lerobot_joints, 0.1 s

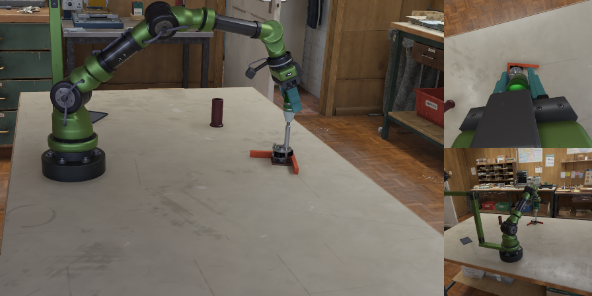R joints 24 45 36 64 -48 67 -7, 610 -51 183, 38 -1 -93, -3 -100 0, 41. Camera -49 -1558 633, 27 90 -34, 96 -27 5
{"j1.pos": 24.3, "j2.pos": 44.7, "j3.pos": 36.3, "j4.pos": 63.5, "j5.pos": -48.1, "j6.pos": 66.9, "j7.pos": -6.8, "grip.pos": 43}

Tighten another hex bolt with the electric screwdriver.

{"j1.pos": 24.2, "j2.pos": 45.2, "j3.pos": 36.3, "j4.pos": 62.5, "j5.pos": -48.0, "j6.pos": 67.5, "j7.pos": -7.5, "grip.pos": 1}
